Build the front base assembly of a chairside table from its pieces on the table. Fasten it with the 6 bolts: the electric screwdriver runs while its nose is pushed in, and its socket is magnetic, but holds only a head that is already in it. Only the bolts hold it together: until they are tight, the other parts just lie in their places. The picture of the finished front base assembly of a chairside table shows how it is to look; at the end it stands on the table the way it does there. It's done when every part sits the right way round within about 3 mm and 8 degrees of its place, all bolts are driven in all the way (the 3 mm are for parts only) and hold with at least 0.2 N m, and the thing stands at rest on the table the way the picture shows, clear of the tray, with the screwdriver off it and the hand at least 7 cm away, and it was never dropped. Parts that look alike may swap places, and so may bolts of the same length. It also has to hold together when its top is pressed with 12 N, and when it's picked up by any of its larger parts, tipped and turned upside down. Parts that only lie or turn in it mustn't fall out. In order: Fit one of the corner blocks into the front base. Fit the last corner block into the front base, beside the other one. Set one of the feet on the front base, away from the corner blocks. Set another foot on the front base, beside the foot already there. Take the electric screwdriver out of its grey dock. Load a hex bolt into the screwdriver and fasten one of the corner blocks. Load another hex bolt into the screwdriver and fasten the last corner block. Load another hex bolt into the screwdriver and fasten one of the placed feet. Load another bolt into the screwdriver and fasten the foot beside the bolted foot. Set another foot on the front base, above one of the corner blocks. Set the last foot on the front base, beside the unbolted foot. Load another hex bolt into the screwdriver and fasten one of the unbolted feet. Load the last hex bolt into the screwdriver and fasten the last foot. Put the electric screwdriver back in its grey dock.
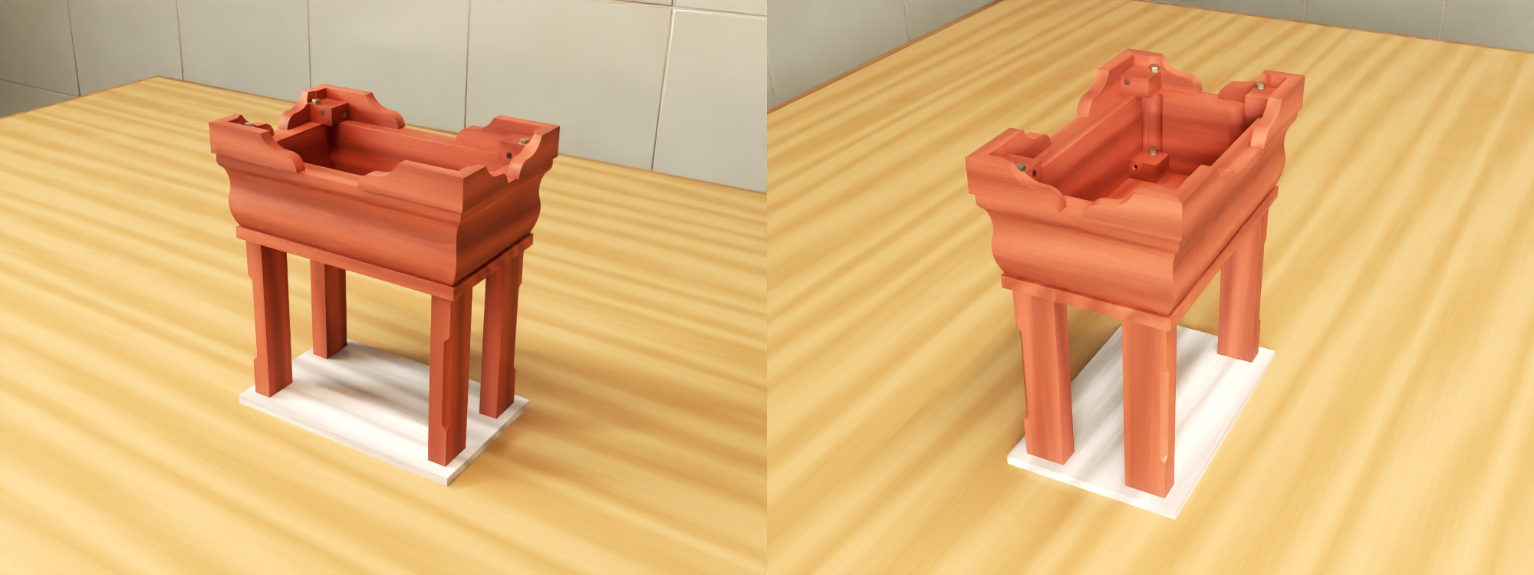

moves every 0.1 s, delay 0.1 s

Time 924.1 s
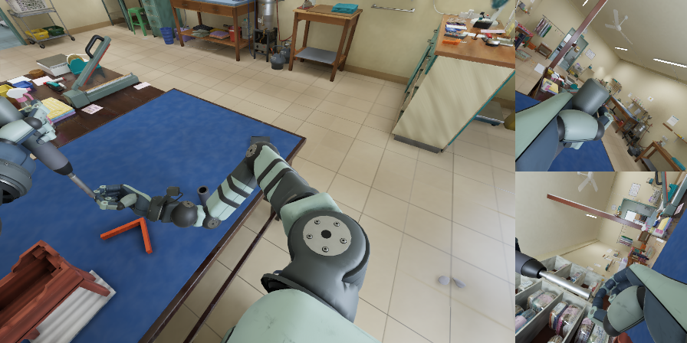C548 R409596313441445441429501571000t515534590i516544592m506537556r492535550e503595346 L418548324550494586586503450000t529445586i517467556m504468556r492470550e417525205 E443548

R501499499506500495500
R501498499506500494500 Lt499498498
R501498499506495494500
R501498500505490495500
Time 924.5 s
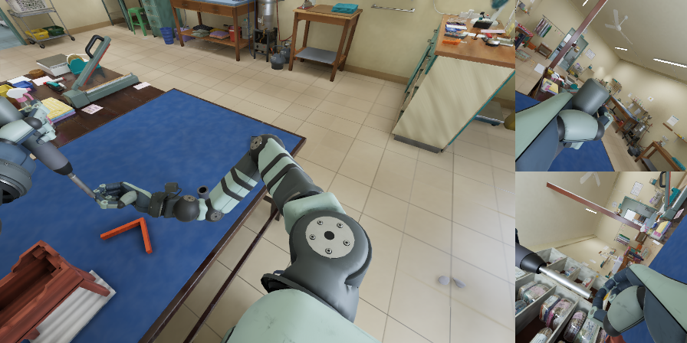C548 R409596313437455436429501570000t514534590i516544592m506537556r492535550e506590348 L418548324550494586586503450000t529445585i517467556m504468556r492470550e417525205 E443548

R501498500504496497500
R502499499502507499500 Lt500499499m501494492
R501499497500513500500
R501499497500513500500
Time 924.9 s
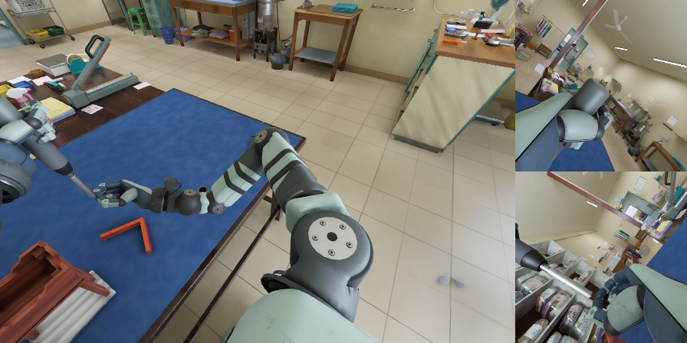C548 R409596313435460435429500571000t514533590i516544592m506537556r492535550e508586349 L418548324550495586586503450000t529445585i517467556m505468556r492470550e417525205 E443548

R501499498500506500500
R500499499500497500500 Lt499499500
R500500499500494500500
R501501499500496500500
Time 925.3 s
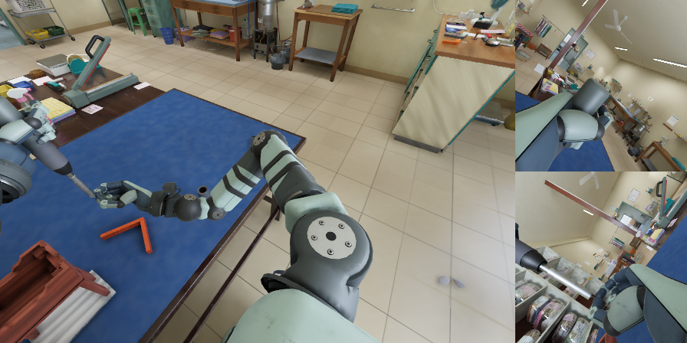C548 R409596313432460438433501574000t514533590i516544592m506537556r492535550e507588349 L418548324550495586586503450000t529445585i517467556m505468555r492470550e417525205 E443548

R501502499 Lr499491495
R500503499 Lm500493492
R500505498
R501506498
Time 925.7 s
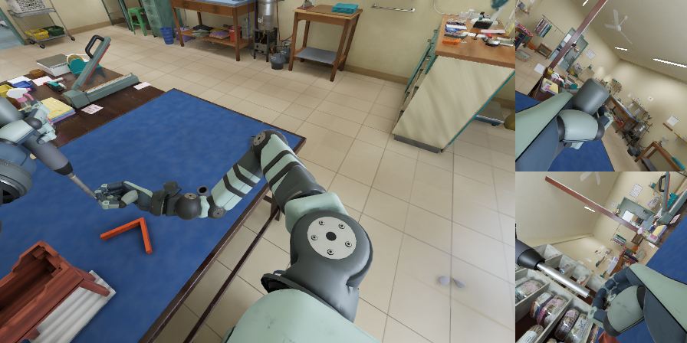C548 R409597314434460437431501572000t514533590i516544592m506537556r492535550e507588349 L418548324550494586586503450000t529445585i517467556m505468556r492470551e417525205 E443548

R501506499
R500506499
R500503498i500497499 Lm499494492
R501501498 Lr499492494
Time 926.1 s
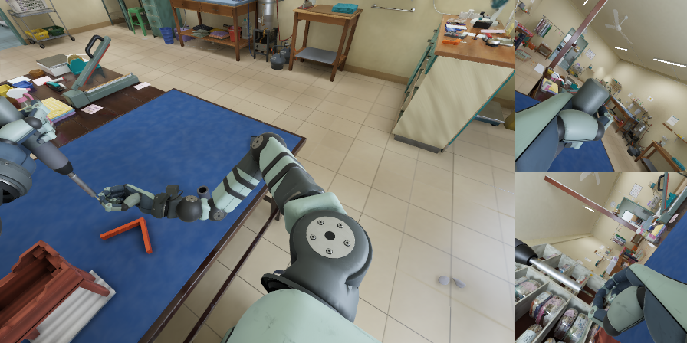C548 R409600314434460437431501572000t515534590i516543591m506537556r492535550e507590348 L418548324550494586586503450000t529445585i517467556m505468556r492470551e417525205 E443548

hold
Rt500502499
Re478480497
Rt500503499
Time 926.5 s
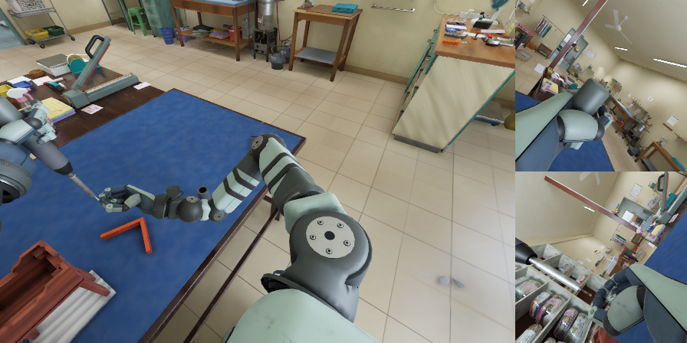C548 R409601314434460437431501572000t515534590i516543592m506537556r492535550e506590348 L418548324550494586586503450000t529445585i517467556m504468556r492470551e417525205 E443548

Lm501493492
hold
Ri501497498 Lt500498500
hold
